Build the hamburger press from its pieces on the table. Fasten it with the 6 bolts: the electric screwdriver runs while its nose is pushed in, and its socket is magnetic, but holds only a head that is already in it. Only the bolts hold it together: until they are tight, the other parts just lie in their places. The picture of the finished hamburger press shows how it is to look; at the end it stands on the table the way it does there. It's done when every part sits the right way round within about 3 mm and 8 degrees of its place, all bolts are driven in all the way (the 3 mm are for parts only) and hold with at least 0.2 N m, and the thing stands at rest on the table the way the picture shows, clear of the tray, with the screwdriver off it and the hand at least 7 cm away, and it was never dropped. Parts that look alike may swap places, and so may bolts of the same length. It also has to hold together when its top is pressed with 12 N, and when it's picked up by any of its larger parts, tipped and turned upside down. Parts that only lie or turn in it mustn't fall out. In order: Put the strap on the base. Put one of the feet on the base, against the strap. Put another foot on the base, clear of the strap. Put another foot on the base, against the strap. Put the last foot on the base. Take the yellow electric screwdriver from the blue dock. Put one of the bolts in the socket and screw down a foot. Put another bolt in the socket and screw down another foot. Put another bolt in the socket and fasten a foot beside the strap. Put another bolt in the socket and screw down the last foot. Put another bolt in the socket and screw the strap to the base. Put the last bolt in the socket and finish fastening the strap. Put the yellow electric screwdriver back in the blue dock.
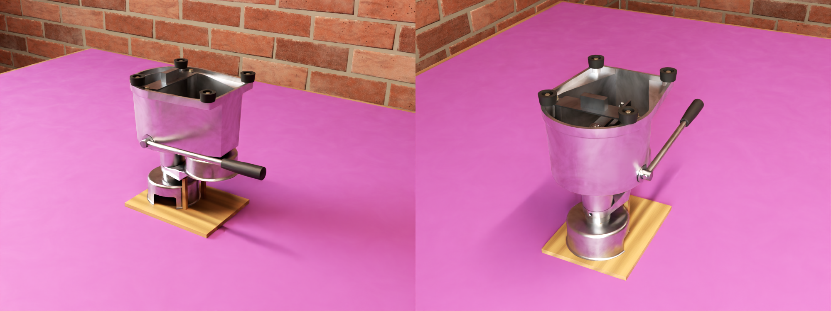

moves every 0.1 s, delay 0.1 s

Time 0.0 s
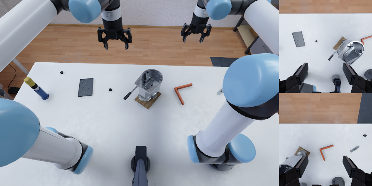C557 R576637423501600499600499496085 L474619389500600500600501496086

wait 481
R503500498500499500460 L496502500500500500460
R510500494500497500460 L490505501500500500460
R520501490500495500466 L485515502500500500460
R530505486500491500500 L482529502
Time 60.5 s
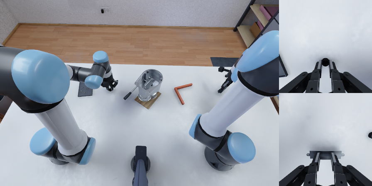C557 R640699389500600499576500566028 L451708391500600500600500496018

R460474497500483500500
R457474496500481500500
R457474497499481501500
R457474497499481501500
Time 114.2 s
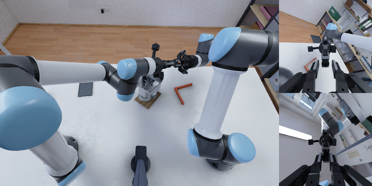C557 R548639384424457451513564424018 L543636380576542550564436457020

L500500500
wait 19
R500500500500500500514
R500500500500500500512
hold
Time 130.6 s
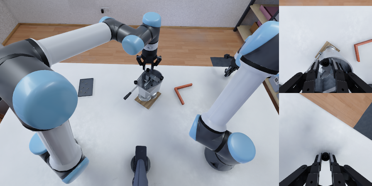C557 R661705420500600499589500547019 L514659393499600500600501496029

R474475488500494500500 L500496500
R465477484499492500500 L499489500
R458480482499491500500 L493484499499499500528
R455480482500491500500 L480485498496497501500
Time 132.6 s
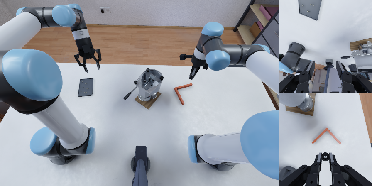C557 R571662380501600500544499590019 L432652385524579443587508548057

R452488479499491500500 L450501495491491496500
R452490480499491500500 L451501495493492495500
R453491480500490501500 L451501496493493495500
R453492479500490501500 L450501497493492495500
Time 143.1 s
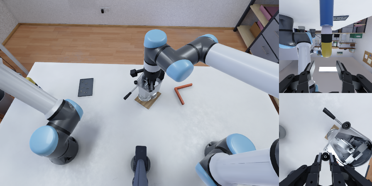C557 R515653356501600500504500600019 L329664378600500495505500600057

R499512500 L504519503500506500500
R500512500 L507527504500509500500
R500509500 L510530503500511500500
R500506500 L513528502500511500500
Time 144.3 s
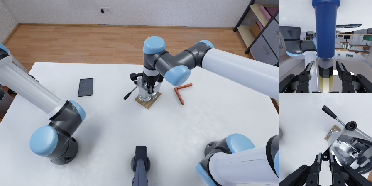C557 R515660356501600500504500600019 L343681378597500476524500597057

L500500500500500500460
L500500500500500500460
L500500500500500500460
L500500499500500500490
L500500499500500500490
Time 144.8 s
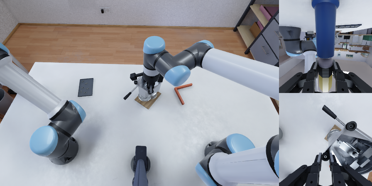C557 R515660356501600500504500600019 L343681378597501476524500597034

L500500499500500500490
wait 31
R500500500500500500514 L500498499
R500500500500500500509 L500491499
L500481500
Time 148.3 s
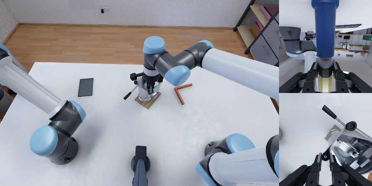C557 R515660356501600500504500600034 L343680378597500476524500597034

L500468501
R500499500 L500459501
R501492500 L500456500
R500484501500501500524 L503458499499501499500
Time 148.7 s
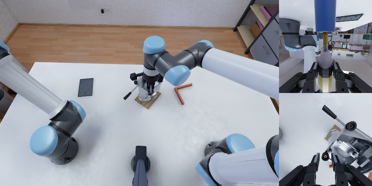C557 R515659356501600500504500600028 L343664378597501476524500597034

R494477505500504500500 L516466499499503499500
R487475509500508500500 L531478501500505499500
R478473514500514500500 L543490502500506499500
R471471519499518500500 L549496503500508499500
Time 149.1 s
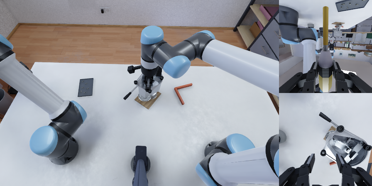C557 R509648360501600500516499599056 L355654378595501470530500595034

R469471520499520500500 L551500503500510500500
R470472520500520500500 L551501502500511500500
R469473521500519500500 L550500502500510500500
R468474523500518500500 L550499503500509500500
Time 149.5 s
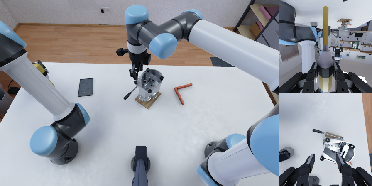C557 R498637367501600500541499591056 L374654379590500457543500590034

R467478524499519501500 L548500504500508501500
R466482524499520501500 L548501503500508501500
R466488524500520500500 L550500503500507500500
R468491522500519500500 L552500503501506500500
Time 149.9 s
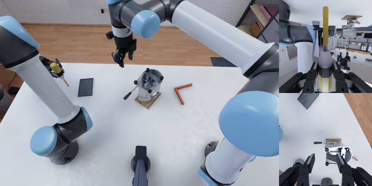C557 R482627379501600500568499573056 L398654380583500445555500583034

R476496517500515501500 L551501503501506500500
R485500511500509501500 L550501502500506500500
R493501505500504500500 L551501502500505500500
L553500503500504500500
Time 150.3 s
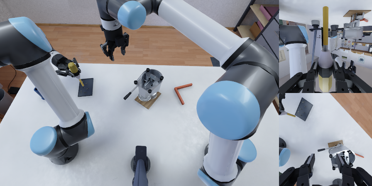C557 R474626384501600500579499562056 L418654381578500438562500578034

R500500500 L553499503500504500500
R500500500500500501500 L553499503500505500500
L551499503500505500500
R500500500 L551500503500505500500
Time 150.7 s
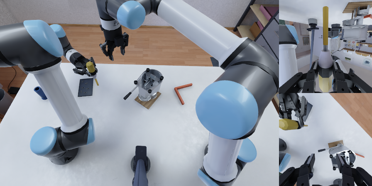C557 R474626384501600500579499561056 L443654382572500431569500572034

L551501504500506500500
L551501504500507500500
L549500504500506500500
L543501503499505500500
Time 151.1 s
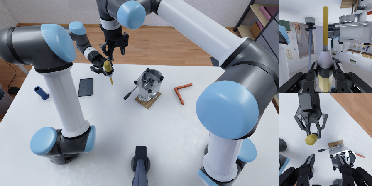C557 R474626384501600500579499561056 L462654383565501424576500565034

L533501502499504499500
L522501501500502499500
L510500502500500500500
hold
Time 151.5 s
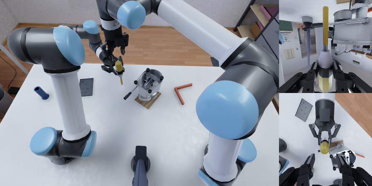C557 R474626384501600500579499561056 L475654383561500421579500561034

hold
L500500500
hold
hold
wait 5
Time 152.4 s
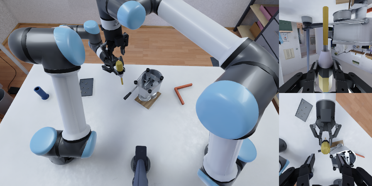C557 R474626384501600500579500561056 L475655384561500421579500561034

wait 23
R500504500
R500510499500498500500
R501517499500497500500
R501521498500497500500
R501523498500498500500
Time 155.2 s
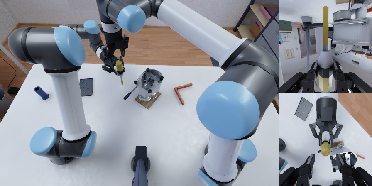C557 R474630384501600500578500563056 L475655384561500421579500561034

R501522499
R501521501
R500522501
R500520501
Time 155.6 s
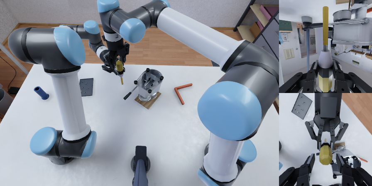C557 R475641384501600499576500564056 L475655384561500421579500561034

R500517500
R500511500
R500505500
hold
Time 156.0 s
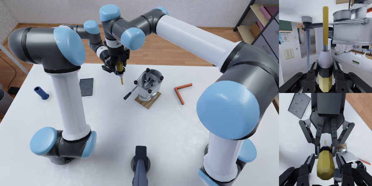C557 R475647384501600500577500564056 L475655384561500421579500561034

hold
R500500500500500500460
R500500500500500500460
R500500500500500500460
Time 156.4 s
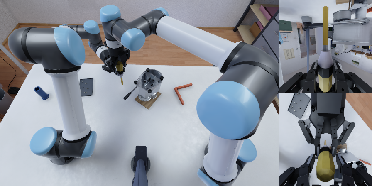C557 R475648384501600500577500564035 L475655384561500421579500561034

R500500500500500500490
R500500500500500500490
R500500500500500500490
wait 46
L500500500500500500523
hold
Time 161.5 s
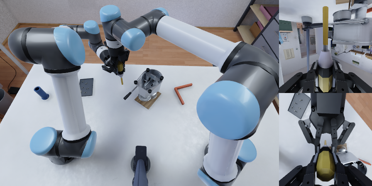C557 R475648384501600500577500564034 L475655384561500421579500561036

hold
hold
hold
hold
L499500501
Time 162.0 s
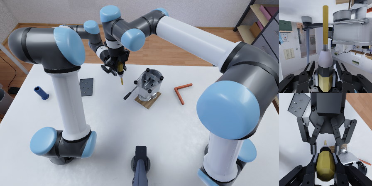C557 R475648384501600500577500564034 L475655384561500421579500561057

L494500507
L489499514
L485499520
L482500521501500499460
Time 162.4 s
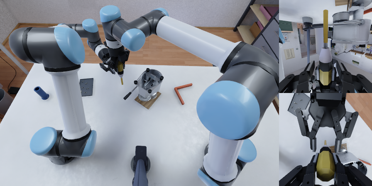C557 R475648384501600500577500564034 L472654388561501421579500561057

L478501518506501498460
L476501513513503497460
L473501508522504494484
L473502504528505493500
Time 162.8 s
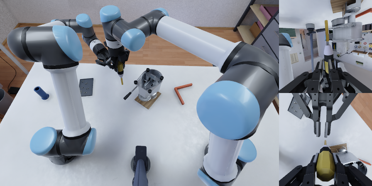C557 R475648384501600500577500564034 L460655395559512420581484557007

L475505504531506494500
L478509504532508495500
L478513504532509496500
L476517504532509497500
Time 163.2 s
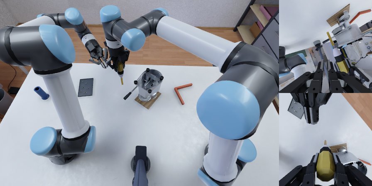C557 R475648384501600500577500564034 L450659397553543427583455534008

L472521504532510499500
L468526504533510501500
L466531505532511503500
L465535505531511504500
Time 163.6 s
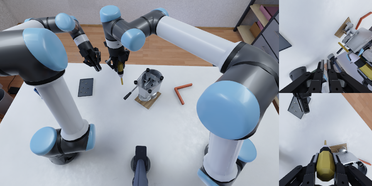C557 R475648384501600500577500564034 L438668399546568443584446503008

L466535506530512506500
L468533506530511508500
L469532507530511509500
L470531507530512511500
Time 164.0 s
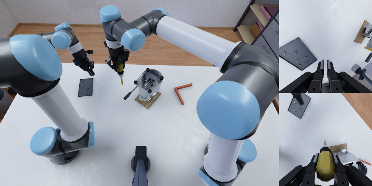C557 R475648384501600500577500564034 L424683402533590470585459468008

L471530506529512513500
L473528505527510514500
L479522503521507512500
L486514501514505509500
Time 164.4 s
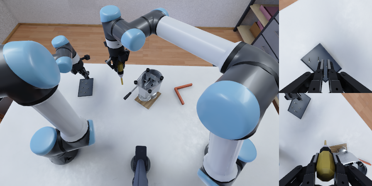C557 R475648384501600500577500564034 L411696405513599506582493443008

L494507500508503505500
L499503500
hold
L500500500
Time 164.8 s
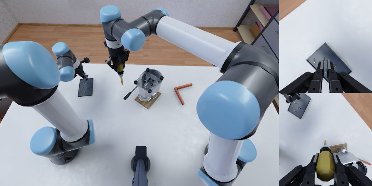C557 R475648384501600500577500564034 L409698405509599513581500441008

hold
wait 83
L500503500
L499509500500501500500
L499515501
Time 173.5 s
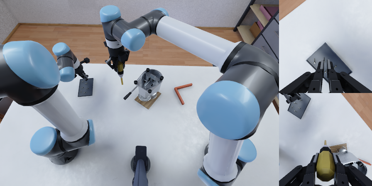C557 R475648384501600500577500564034 L409699405509599513580500441008

L499519501500502500500
L499518501
L499513501500501500500
L500508501
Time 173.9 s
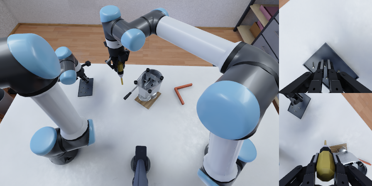C557 R475648384501600500577500564034 L409706406509599512579500439008

L500504500
L500503500
hold
L500502500
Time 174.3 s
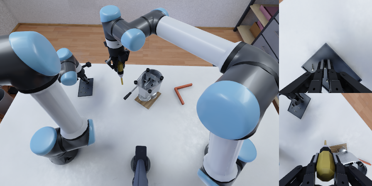C557 R475648384501600500577500564034 L409708406509599512579500438008

hold
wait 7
L500501500500500500495
hold
hold
